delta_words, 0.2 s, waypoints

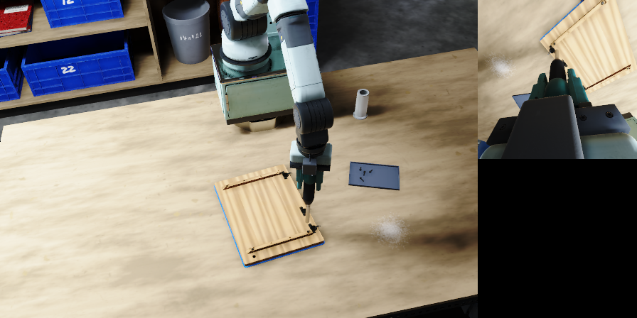R 116 966 857, 0 100 1, -98 0 18, 35. Camera 1173, -5 71 70, 100 6 0

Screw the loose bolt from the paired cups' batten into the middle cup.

R right 2 down 5 near 9 cw 10 close 35
